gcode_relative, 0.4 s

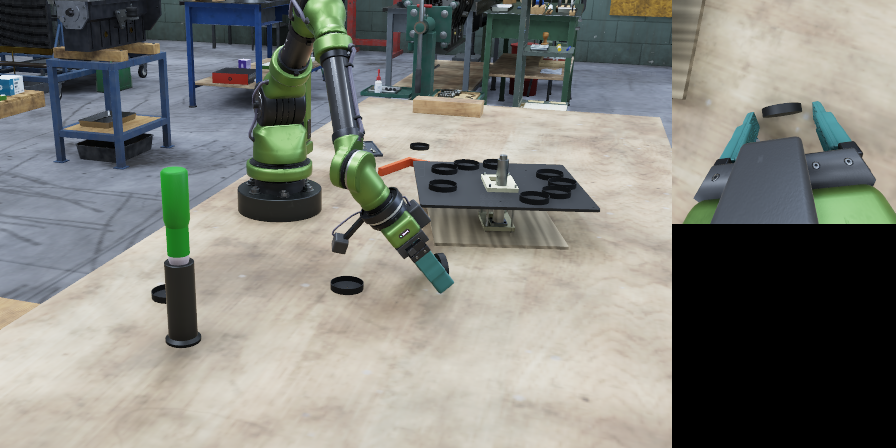R 368 -277 24, 53 31 -79, 50 -86 0, 78. Camera 563 -1418 504, -28 90 -33, 95 30 1

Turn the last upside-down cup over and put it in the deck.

G91 G1 X6.4 Y4.5 Z1.2 A-11.8 B20.0 C-2.2 S78.0
